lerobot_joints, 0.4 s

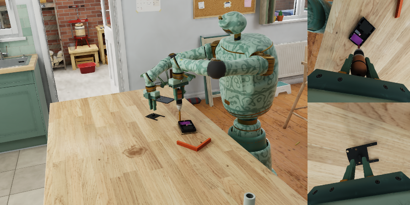R joints 88 29 -88 72 113 -98 47, 591 -184 819, -2 3 -100, -45 89 4, 22. L joints 108 15 -95 93 128 -103 35, 486 14 942, 0 -2 -100, 97 25 -1, 35. Torso joints 257. Base. Camera 1096 1550 1566, -26 -89 -37, -95 31 -6
{"right_j1.pos": 88.0, "right_j2.pos": 28.7, "right_j3.pos": -88.0, "right_j4.pos": 71.8, "right_j5.pos": 113.0, "right_j6.pos": -98.2, "right_j7.pos": 46.8, "right_grip.pos": 20, "left_j1.pos": 107.5, "left_j2.pos": 14.7, "left_j3.pos": -95.1, "left_j4.pos": 93.0, "left_j5.pos": 128.4, "left_j6.pos": -102.9, "left_j7.pos": 34.7, "left_grip.pos": 32, "t1.pos": 257.0, "forward.pos": 0.0, "left.pos": 0.0, "turn_left.pos": 0.0}

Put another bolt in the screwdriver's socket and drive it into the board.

{"right_j1.pos": 88.0, "right_j2.pos": 28.7, "right_j3.pos": -88.0, "right_j4.pos": 71.9, "right_j5.pos": 112.9, "right_j6.pos": -98.2, "right_j7.pos": 46.8, "right_grip.pos": 20, "left_j1.pos": 107.2, "left_j2.pos": 14.8, "left_j3.pos": -95.1, "left_j4.pos": 93.2, "left_j5.pos": 128.0, "left_j6.pos": -102.7, "left_j7.pos": 34.6, "left_grip.pos": 0, "t1.pos": 257.1, "forward.pos": 0.0, "left.pos": -0.2, "turn_left.pos": 0.0}
